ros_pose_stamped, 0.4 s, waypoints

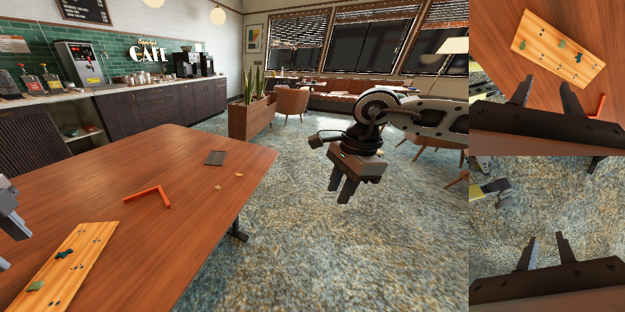R 369 -330 181, 0 0 -100, 98 -18 0, 33. L 368 329 180, 0 0 -100, 98 17 0, 49. Base. Head -12 30. Camera 129 -19 462, 84 -18 -51, -21 -98 0
right_pose: {position: {x: 0.3693, y: -0.3301, z: 0.1808}, orientation: {x: -0.768, y: -0.640, z: 0.001, w: 0.000}}
right_gripper: {position: 0.0326}
left_pose: {position: {x: 0.3682, y: 0.3287, z: 0.1800}, orientation: {x: -0.643, y: -0.766, z: -0.002, w: 0.000}}
left_gripper: {position: 0.0490}
base: {forward: 0.0000, left: 0.0000, turn_left: 0.000}
head: {pan: -0.209, tilt: 0.532}

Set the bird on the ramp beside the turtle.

right_pose: {position: {x: 0.3696, y: -0.3302, z: 0.1807}, orientation: {x: -0.770, y: -0.638, z: -0.002, w: -0.003}}
left_pose: {position: {x: 0.3683, y: 0.3287, z: 0.1797}, orientation: {x: -0.646, y: -0.763, z: -0.003, w: -0.002}}
base: {forward: 0.0916, left: 0.0000, turn_left: -0.001}
head: {pan: -0.207, tilt: 0.532}
